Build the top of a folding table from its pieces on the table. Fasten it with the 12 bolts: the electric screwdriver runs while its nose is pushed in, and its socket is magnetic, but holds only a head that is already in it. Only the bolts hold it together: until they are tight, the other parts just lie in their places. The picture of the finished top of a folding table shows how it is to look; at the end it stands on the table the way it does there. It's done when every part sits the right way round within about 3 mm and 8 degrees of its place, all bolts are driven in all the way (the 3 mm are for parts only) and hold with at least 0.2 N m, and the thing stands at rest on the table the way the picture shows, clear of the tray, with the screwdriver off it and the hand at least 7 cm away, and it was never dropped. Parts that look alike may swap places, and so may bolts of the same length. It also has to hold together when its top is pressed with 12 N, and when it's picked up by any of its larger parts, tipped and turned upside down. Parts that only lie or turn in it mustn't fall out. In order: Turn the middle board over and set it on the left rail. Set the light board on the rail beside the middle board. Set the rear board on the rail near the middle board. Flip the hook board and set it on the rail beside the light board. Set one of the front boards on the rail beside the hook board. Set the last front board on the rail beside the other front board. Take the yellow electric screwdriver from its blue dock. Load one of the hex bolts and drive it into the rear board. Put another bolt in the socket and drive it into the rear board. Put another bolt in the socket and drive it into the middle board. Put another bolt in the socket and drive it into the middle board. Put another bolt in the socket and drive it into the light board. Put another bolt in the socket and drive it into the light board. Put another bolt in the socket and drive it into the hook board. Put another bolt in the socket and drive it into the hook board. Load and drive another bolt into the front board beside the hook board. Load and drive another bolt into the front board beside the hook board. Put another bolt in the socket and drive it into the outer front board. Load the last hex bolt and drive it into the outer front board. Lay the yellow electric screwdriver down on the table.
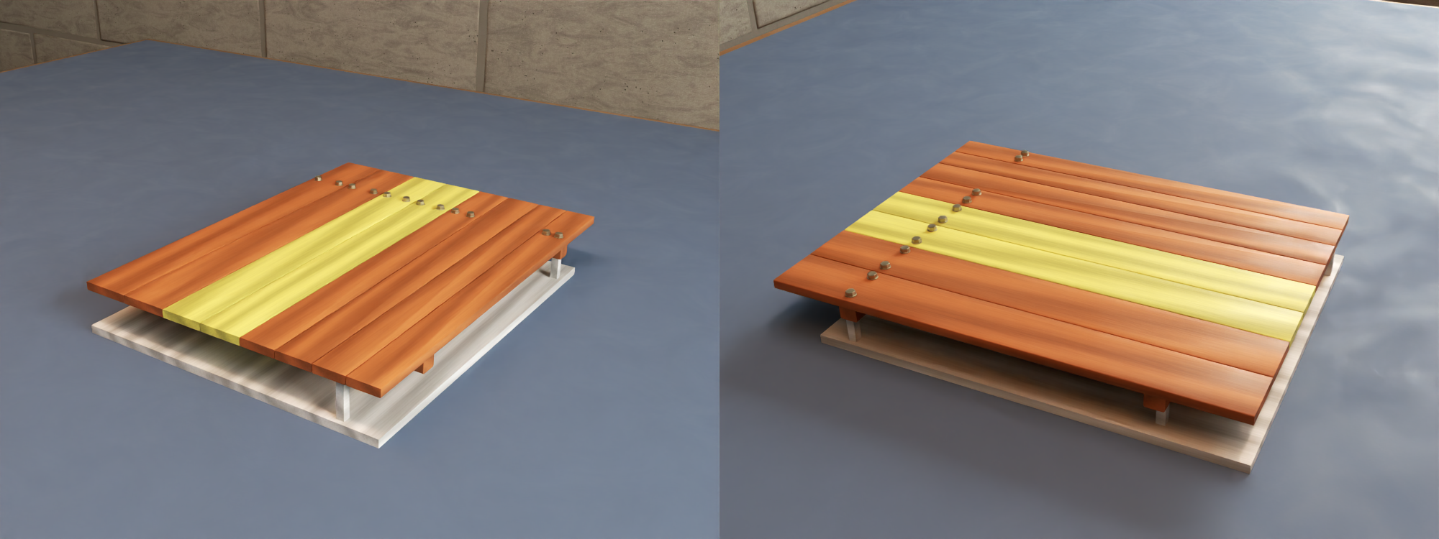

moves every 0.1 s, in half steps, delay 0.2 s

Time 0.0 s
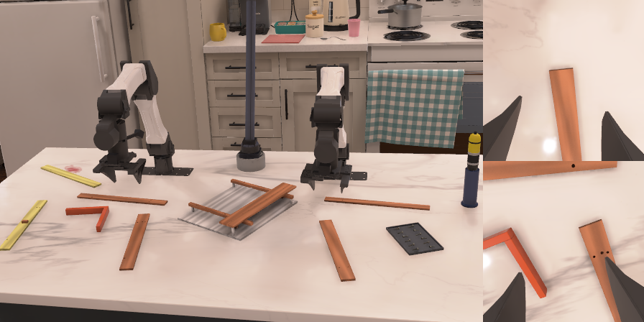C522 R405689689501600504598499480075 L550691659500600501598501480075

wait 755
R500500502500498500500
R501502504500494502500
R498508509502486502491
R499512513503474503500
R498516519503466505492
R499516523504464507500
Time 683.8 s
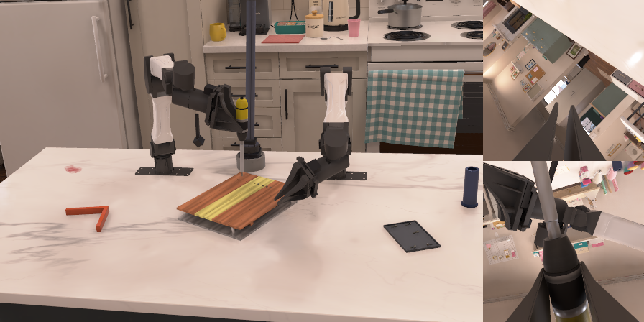C522 R493642658594525476527491596032 L512678625413527458549557435011

R525466523487506497500 L551516471527470500500
R526468525487504497500 L553518472527468500500
R525466523487504497500 L551518473529468500500
R523466522487506497500 L552518475529468502500
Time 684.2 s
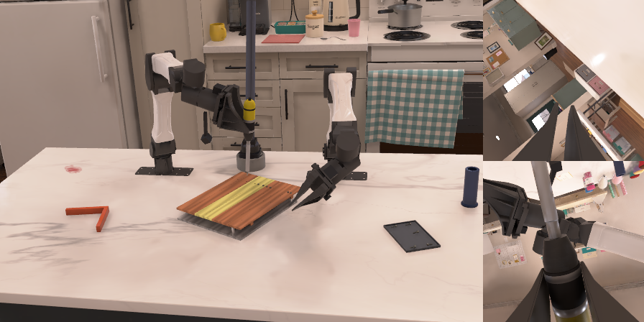C522 R497645663591529472532489594032 L521681619423536447560568457011

R523466520487506497500 L550520477527470502500
R523464522487504497500 L553522479527468500500
R521464522487504495500 L553522481527468500500
R521464524487504495500 L554520484525468503500
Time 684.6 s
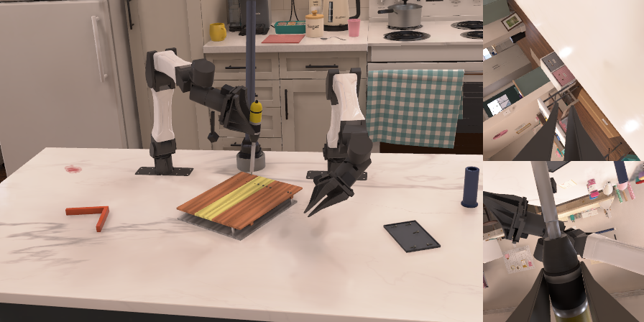C522 R501649668588534468538488592032 L532684614436546439566574487011

R520466524487506495500 L557522488525468503500
R519464523 L557522490527468500500
R519464523486504493500 L556522492527468500500
R519462523487506495500 L556520494525468501500
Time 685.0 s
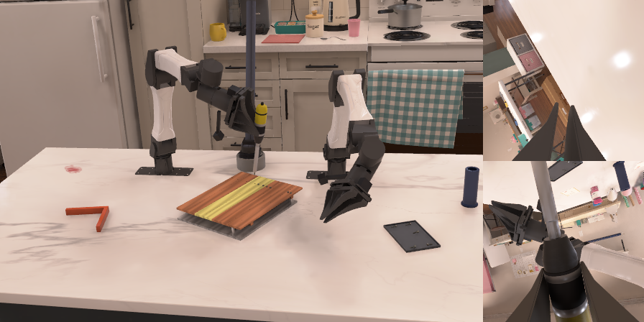C522 R504651673586538466541488590032 L541687611447555436565575511011

R517462523485506495500 L558522496525466503500
R515464523484504493500 L557524498525466503500
R515466521486504491500 L555526501525468501500
R517466521486506491500 L554526503525468501500
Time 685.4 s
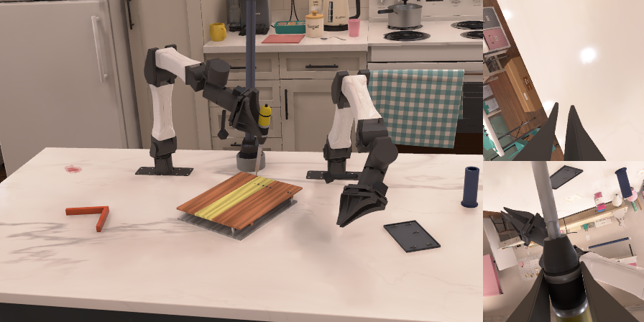C522 R506655679583542462546489588032 L554691610462567436558571540011

R517466521484506493500 L554528505525466501500
R517464521484504493500 L557528510525466501500
R514462519486504491500 L560526512525466501500
R512462520485506489500 L560522514524466499500
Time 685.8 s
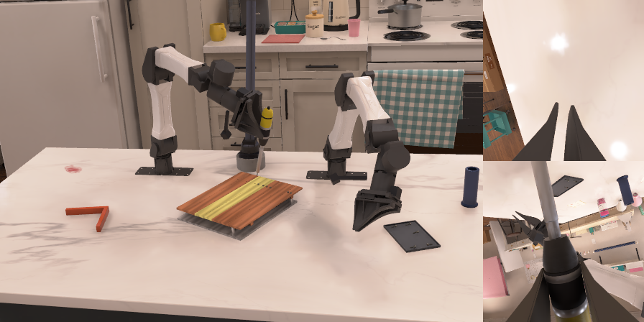C522 R508659685580545459550490586032 L564696610476577441546563562011

R512462520484506491500 L557520517524468499500
R515464521484506491500 L554522521524466499500
R515464521485506489500 L556522523524466499500
R513466522485504489500 L557524527524466499500
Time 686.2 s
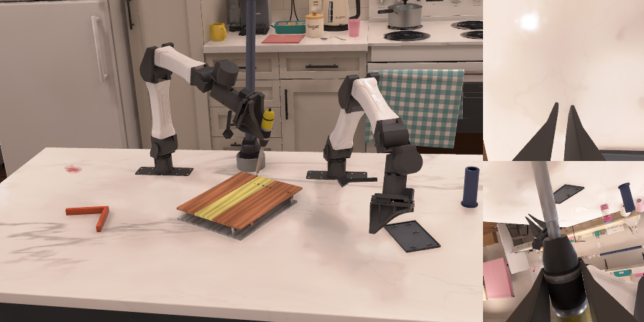C522 R508662691577547456553492584032 L575700613488586450530551580011

R512464520485504489500 L559524528524466499500
R512464518485506489500 L558526531524466497500
R512466516485506489500 L555526529522466497500
R509468514485506489500 L554524533522466497500
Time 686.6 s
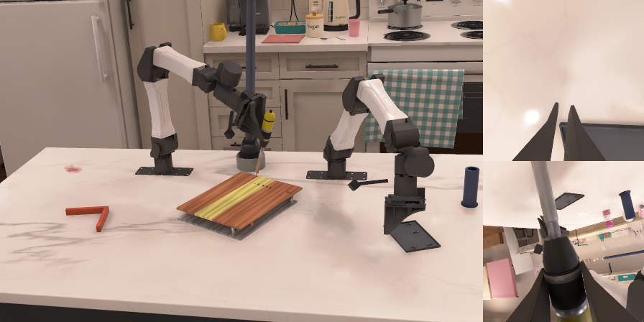C522 R508665698574549454556494583032 L586704618499593462511537592011

R510468510 L555520539524466497500
R511468502 L556516541523466495500
R513466495 L553514540523466495500
R514464491486502484500 L552514542523468495500
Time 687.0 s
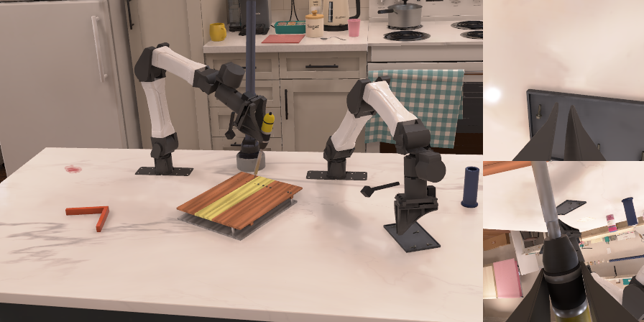C522 R507669703571550451559496581032 L597709625508597478490523597011

R516462490 L550514543522470495500
R516460490 L538512535516476497500
L523508524512484498500
hold
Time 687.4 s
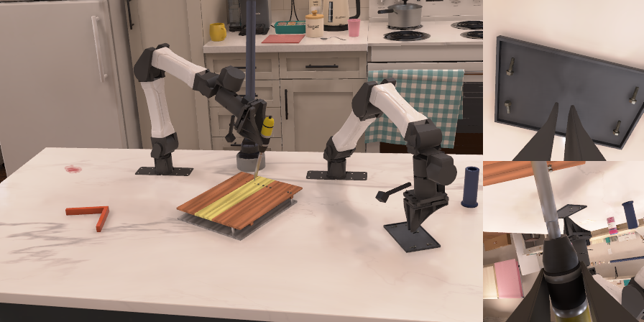C522 R507672704571551451559497581032 L607711633515599495469510595011

hold
hold
hold
hold
L503504503
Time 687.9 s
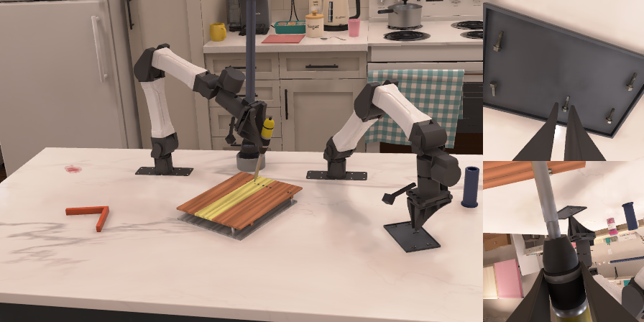C522 R507673704571551451559497581032 L610711636516599500463506593011

hold
hold
hold
hold
L503504503502498500500
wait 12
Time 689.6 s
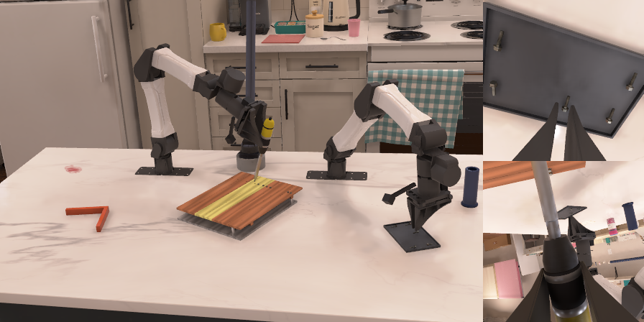C522 R507673704571551451559497581032 L610711635516599500463506593011

hold
hold
hold
hold
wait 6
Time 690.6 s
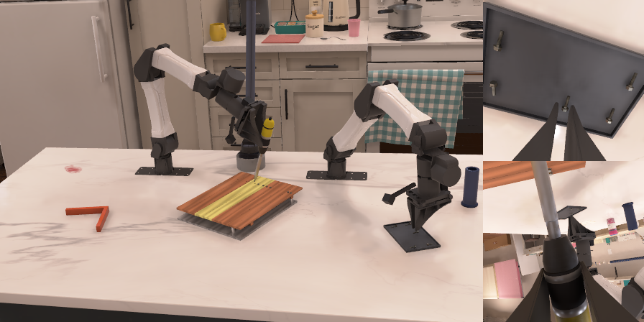C522 R507673704571551451559497581032 L610711635516599500463506593011

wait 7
R517454486 L501510504502502500500
R519462486487500486500 L497516503502506500500
R519464486 L497522505502508502500
R519466486 L497522503502510500500
R515466483 L496518501500508500500
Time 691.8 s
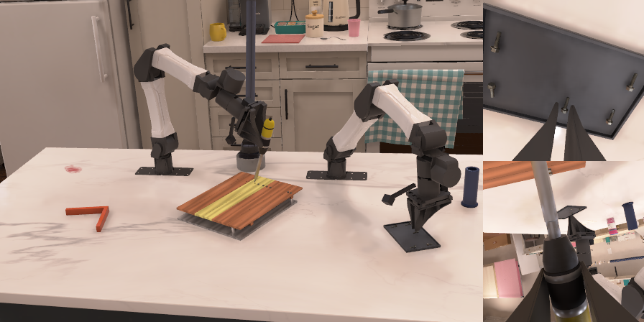C522 R507674704571551451559497581032 L609712635516599500465506594011

R512468481491500488500
R516468488 L496508501
R517468494
R515464495489502488500
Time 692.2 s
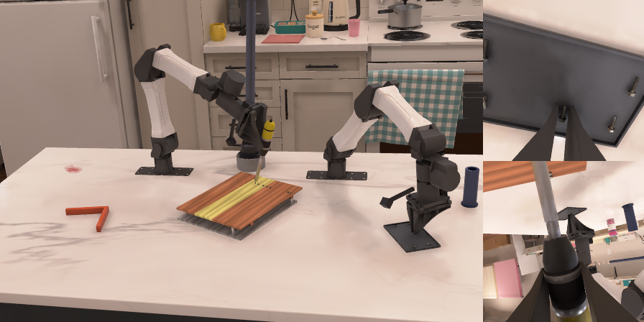C522 R507675703571550450559497581032 L609715636516599499469506595011

R513462493
R508462490
R503462487
R504460491
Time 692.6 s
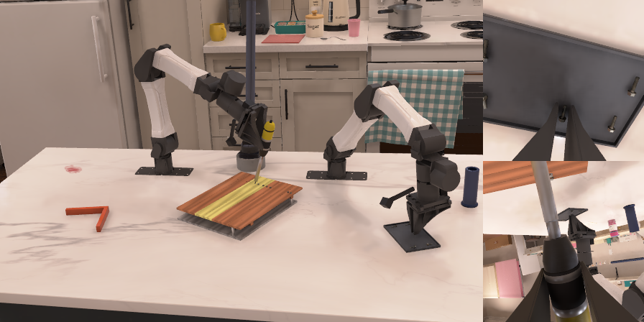C522 R508675704570551450559497581032 L609715636516599499469506595011

R507460494
R509462496
R507462494
hold
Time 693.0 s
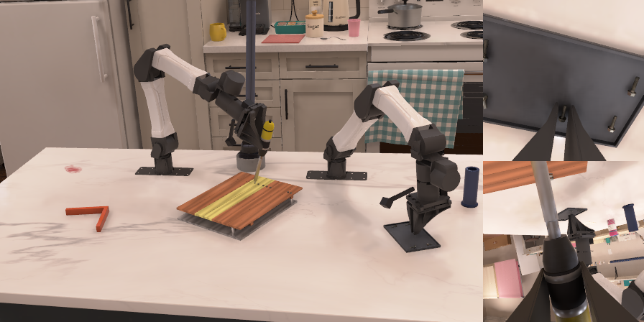C522 R507675704571550450559497581032 L609715636516599499469506595011

hold
hold
hold
R509464494
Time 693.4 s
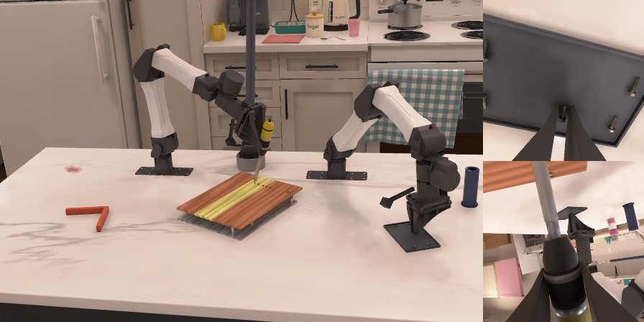C522 R507675704571550450559497581032 L609715636516599499469506595011

hold
hold
hold
hold
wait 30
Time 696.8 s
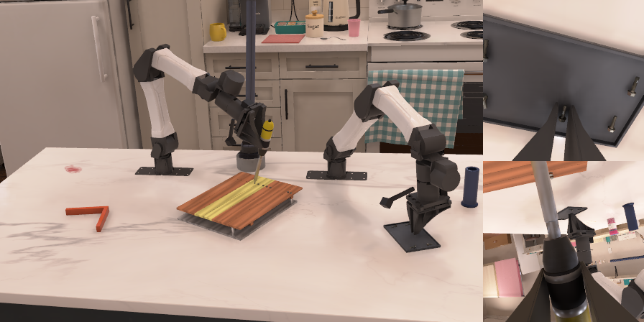C522 R507675704571550450559497581032 L609715636516599499469506595011

R511466494 L496502501
R515468493 L496496501
R517468492494500491500 L498490500500500500500
L498484498
R512466489 L497480495
R505466485 L499484494
R502464489488500484500
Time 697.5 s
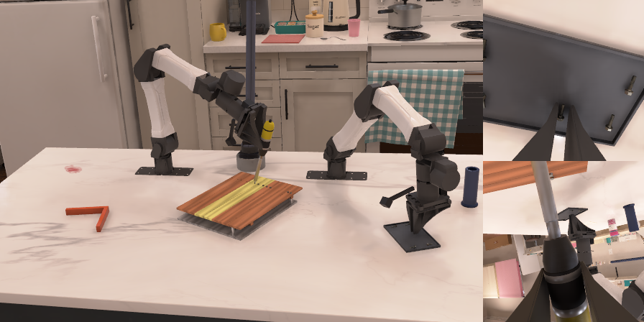C522 R507675704570551450559497581032 L608714636515599500469505595011

R494460499483500477500
R488456509477502470500 L498492498
R484458514473502467500
R481460514473502467500
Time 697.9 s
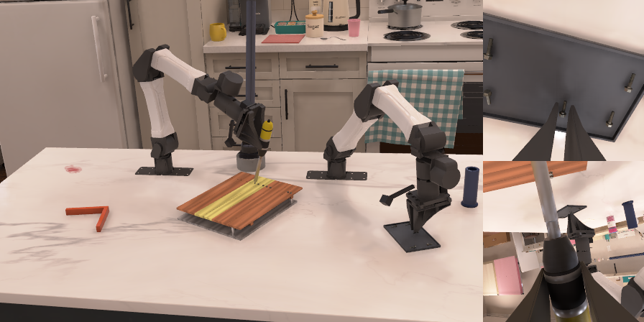C522 R506675704572547449559496581032 L608713636516599500469505595011

R479462515473500467500
R484460510475500470500
R493462506481500477500
R500464500
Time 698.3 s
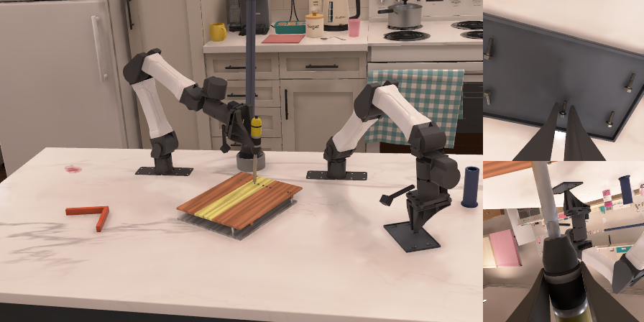C522 R501674708578529444559496581032 L609713636516599499469505595011

R503464497
hold
R505464497490500490500
hold
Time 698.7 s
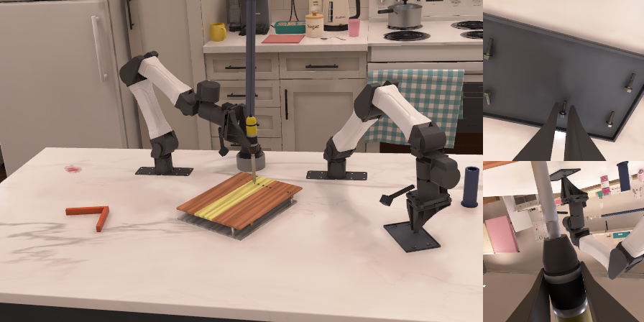C522 R499674709579522443559497581032 L609713636516599500469505595011

hold
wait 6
R505466495 L498496498
R503470495 L498502498
R498490500495500497500 L496508499
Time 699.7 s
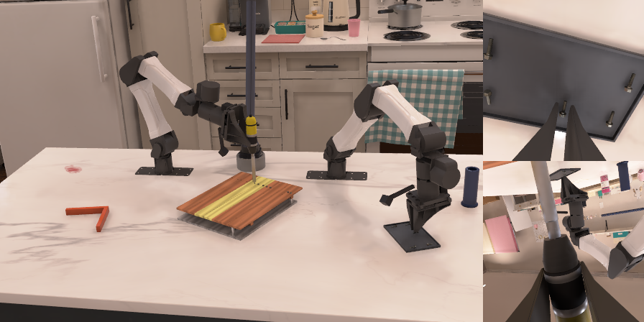C522 R499674710579522443559497581032 L609713636516599499469505595011

R494520509503500505500 L496514499
R483552514511500514500 L496512501
R472584522520500524500
R462616535527500533500 L498504498
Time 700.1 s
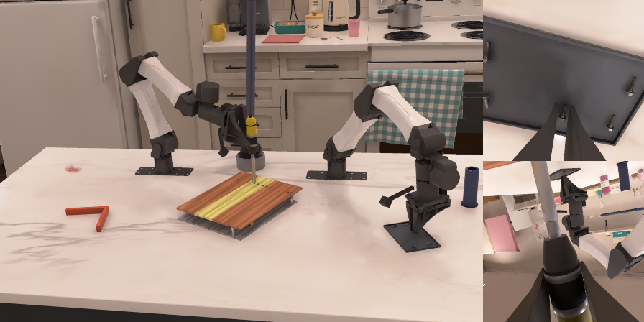C522 R499675710579522443559497581032 L608714636516599499469505595011

R452644543538500543500 L498504498500498500500
R440672554546500552500
R426702565554500562500 L498504498
R421708570556500564500
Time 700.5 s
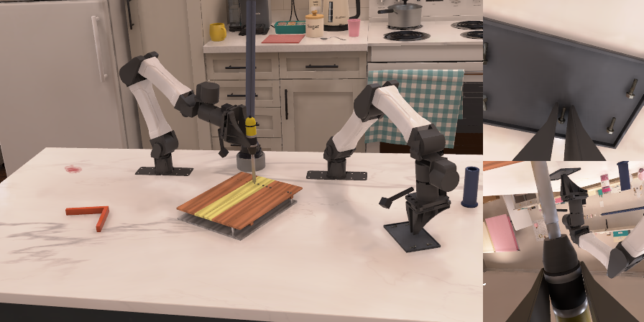C522 R499676710579523443559498581032 L608715636516599499469506595011

R419704572
R419704572
hold
hold
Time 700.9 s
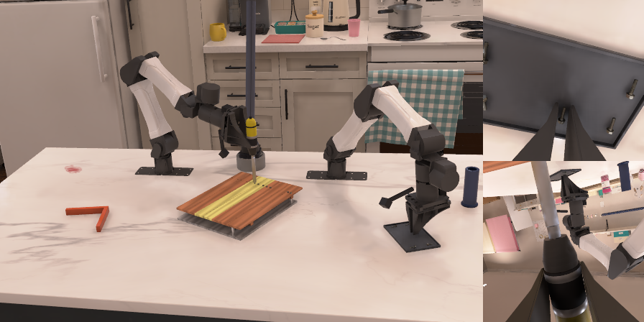C522 R498678710579524443559499581032 L608715636516599499469506595011

R420700574
hold
hold
hold
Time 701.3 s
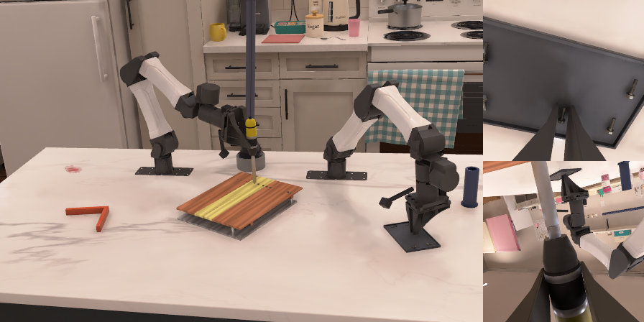C522 R498678710579524443559499581032 L608715636516599499469506595011

hold
hold
hold
R420704574
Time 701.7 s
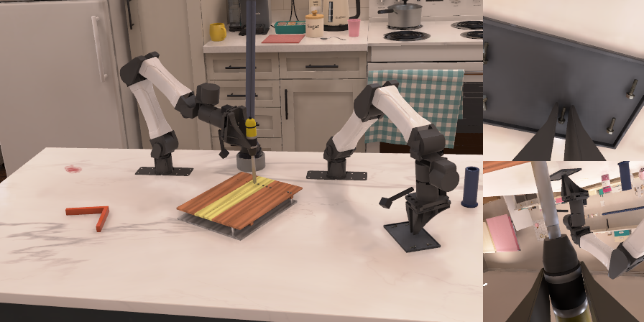C522 R498678710579524443559499581032 L608715636516599499469506595011

hold
hold
R420700574
hold
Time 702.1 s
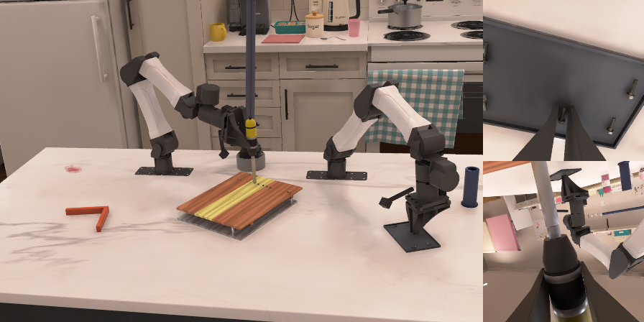C522 R498678710579524443559499581032 L608715636516599499469506595011

R422702574557498566500
hold
hold
hold
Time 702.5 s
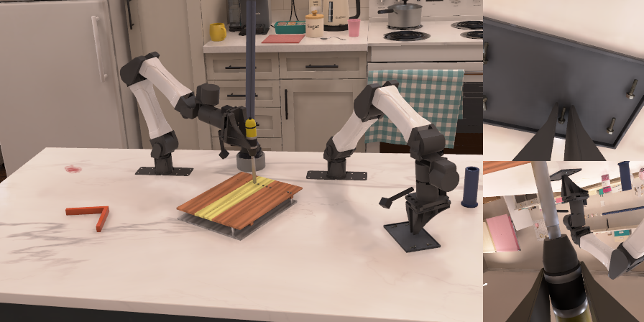C522 R498678710579524443559499581032 L608715636516599499469506595011

hold
hold
R420702574
hold
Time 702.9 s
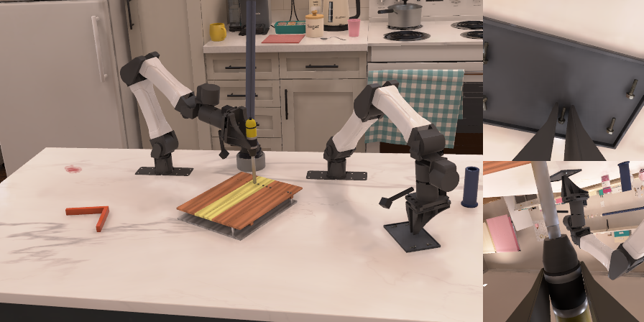C522 R498678710579524443559499581032 L608715636516599499469506595011

R420700576
hold
hold
hold
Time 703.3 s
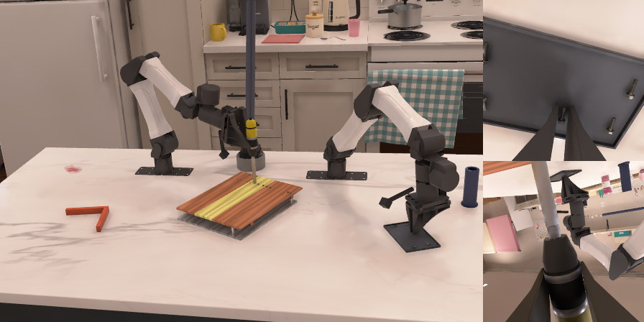C522 R498678710578524443559499581032 L608715636516599499469506595011

hold
hold
hold
R420704576
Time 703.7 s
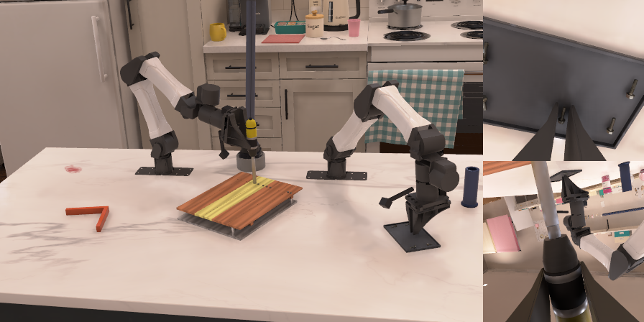C522 R498678710578524443559499581032 L608715636516599499469506595011

hold
R420702576
hold
hold
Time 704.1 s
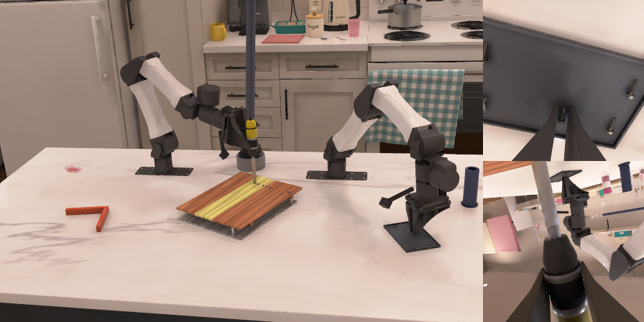C522 R499679710578524443559499581032 L608715636516599499469506595011

R420702576
hold
hold
R428684566551500559500
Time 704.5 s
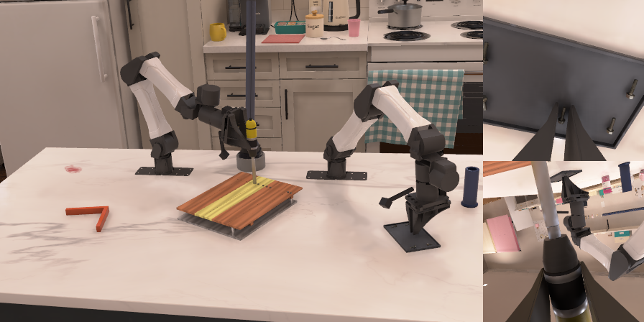C522 R499680710578525443559499581032 L608715636516599499469506595011

R444662553545500550500
R458636542537498541500
R468604531529498531500
R481578525521498522500
